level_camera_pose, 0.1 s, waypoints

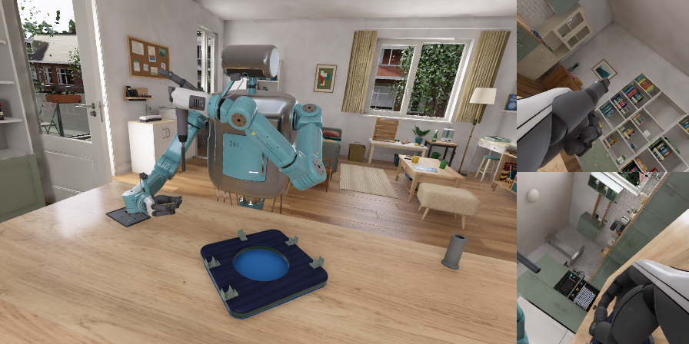R -209 340 709, 98 -18 5, 5 0 -100, 0, tips 18 39 106, 19 52 108, 6 44 67. L -242 17 749, -66 -11 74, 74 3 67, 0, tips 66 -95 79, 21 -33 67, 5 -29 63. Base. Camera 497, 2 30 95, 100 -7 0
R448585427598482505505500400000t500500500i500500500m500500500 L439504437434489574574503567000t500500500i500500500m500500500 B500500500

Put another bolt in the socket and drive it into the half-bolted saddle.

R450585426597478504504500400000t500501499i500498499 L439504437433488574574503567000t498499500i500497494m501494496 B500499500
